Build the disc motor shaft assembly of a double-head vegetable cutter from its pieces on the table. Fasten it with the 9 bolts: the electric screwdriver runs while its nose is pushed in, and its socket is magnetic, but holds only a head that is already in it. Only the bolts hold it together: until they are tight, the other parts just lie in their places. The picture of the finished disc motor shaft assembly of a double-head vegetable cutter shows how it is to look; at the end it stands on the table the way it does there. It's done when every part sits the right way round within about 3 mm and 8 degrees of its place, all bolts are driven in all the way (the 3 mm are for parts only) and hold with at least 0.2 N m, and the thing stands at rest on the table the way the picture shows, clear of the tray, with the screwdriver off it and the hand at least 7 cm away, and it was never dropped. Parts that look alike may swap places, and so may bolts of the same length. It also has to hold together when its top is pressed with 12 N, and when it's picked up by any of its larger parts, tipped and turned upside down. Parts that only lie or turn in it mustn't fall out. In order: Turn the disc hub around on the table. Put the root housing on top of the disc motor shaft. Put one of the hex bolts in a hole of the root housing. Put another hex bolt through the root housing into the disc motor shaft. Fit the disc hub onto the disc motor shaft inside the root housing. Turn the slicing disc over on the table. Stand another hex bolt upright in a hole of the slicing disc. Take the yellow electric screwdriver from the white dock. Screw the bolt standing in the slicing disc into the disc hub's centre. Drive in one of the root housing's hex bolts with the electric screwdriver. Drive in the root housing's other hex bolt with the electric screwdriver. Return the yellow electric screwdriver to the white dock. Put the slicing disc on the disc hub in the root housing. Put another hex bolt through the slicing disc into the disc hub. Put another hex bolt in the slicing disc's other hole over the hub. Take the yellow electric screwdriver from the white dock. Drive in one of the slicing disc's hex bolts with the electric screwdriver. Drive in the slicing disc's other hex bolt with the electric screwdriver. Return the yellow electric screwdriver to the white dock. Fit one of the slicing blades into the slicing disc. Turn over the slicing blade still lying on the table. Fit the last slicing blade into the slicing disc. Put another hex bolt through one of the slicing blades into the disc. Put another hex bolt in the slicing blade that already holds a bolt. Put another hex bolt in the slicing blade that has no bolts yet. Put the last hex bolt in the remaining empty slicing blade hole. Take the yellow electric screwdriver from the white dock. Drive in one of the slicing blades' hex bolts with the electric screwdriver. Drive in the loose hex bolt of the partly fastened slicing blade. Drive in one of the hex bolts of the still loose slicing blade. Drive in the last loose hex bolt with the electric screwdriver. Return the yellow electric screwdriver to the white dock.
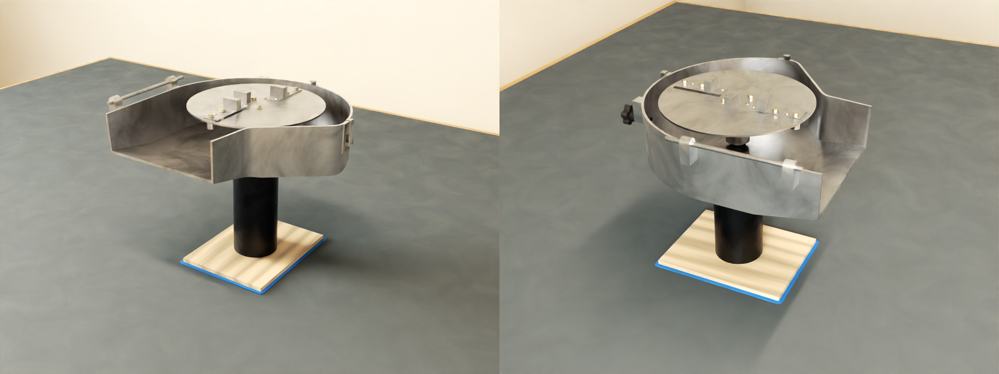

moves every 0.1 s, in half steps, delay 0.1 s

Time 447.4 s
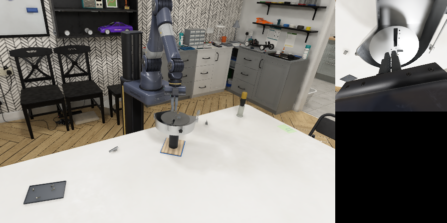C528 R512638517503596473600499506006e489514578

R500528502
R498518500
hold
hold
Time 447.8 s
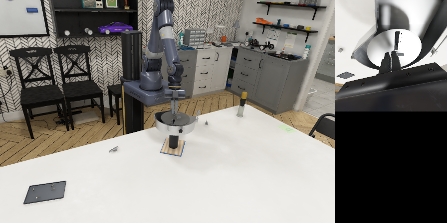C528 R512643517503594467600499508006e491515576

hold
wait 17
R500502498
R501506496
R501508496
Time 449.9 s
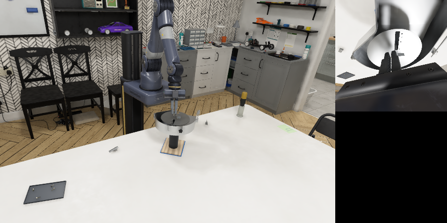C528 R512643517503594467600499508006e491515575

hold
R500502498
R500500500
hold
